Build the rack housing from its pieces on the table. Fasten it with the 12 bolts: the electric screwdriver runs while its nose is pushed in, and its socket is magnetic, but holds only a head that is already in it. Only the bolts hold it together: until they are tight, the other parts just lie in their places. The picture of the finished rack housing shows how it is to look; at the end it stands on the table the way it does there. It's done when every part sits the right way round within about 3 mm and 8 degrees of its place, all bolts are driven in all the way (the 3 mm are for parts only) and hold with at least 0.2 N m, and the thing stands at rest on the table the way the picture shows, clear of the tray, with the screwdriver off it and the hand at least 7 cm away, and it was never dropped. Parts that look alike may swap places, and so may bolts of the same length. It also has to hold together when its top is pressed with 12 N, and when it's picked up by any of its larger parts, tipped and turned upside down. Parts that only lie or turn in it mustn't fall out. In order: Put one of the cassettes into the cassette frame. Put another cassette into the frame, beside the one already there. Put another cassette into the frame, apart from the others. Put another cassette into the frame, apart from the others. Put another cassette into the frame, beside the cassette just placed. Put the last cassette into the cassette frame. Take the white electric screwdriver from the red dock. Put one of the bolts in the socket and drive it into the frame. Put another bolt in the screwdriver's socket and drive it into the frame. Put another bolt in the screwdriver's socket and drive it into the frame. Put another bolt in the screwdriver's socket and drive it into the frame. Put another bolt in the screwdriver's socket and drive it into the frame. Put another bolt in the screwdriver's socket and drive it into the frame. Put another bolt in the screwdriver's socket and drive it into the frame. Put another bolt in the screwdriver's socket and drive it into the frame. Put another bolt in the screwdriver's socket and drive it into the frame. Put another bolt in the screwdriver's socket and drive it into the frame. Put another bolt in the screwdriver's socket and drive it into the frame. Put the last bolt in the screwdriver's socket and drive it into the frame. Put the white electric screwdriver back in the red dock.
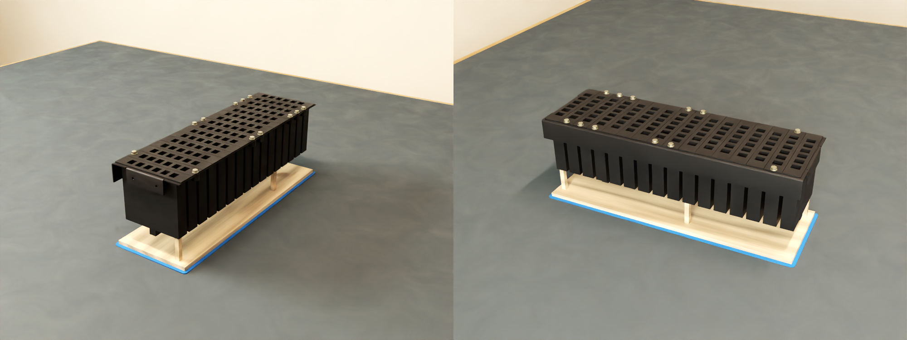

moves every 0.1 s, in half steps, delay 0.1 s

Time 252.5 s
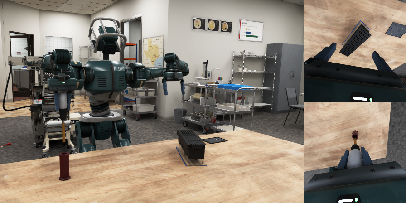C508 R408549529499600500414499450035e372501594 L534543645514596477587499549110e552508726

hold
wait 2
B500501501
B501504502
B501509504
R502498500 B501513507
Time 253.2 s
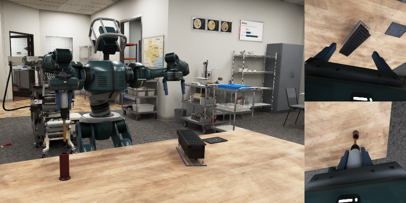C508 R410549529499600500414499449035e373501594 L535543646514596478587499549110e553508727

B502517509
B503520510
B503524512
B503527514
B504530516
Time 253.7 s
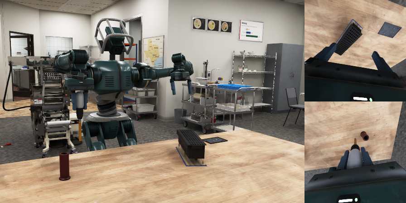C508 R427549533499600500416499446035e386501597 L548543655515596478585499552110e561508736

B504532517
B504534518
B504536518
B504537519
B504537520
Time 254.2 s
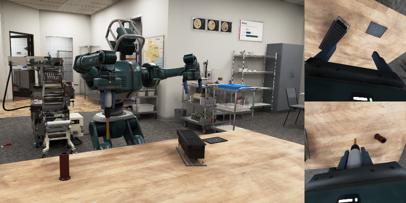C508 R456549542499600500420499440035e411501602 L568543671516596479581499558110e576508752

B504537520
B504537519
B504537518
B504535518
B504533517
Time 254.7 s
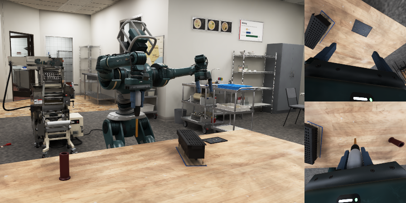C508 R487549554499600500424499434035e437501610 L589543691518596480577499564110e591508773

B504530516
B504528515
B503525513
B502522511
B502518509
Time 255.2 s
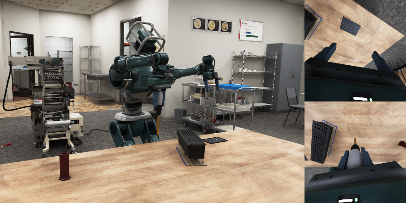C508 R510549564499600500428499430035e458501618 L605543707519596481573499568110e602508789

B502514507
B501510505
B501506503
hold
hold
